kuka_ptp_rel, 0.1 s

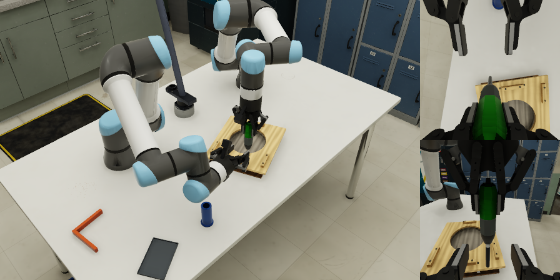R joints -17 24 90 46 34 -162, 580 -231 249, -26 94 -21, 96 26 0, 54. L joints 38 35 52 87 89 -38, 552 -144 288, 0 -1 -100, -97 -24 1, 30. Camera 1286 -1002 1202, -56 51 -65, 69 72 -3

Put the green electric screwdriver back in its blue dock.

L: GRIP(18.4)
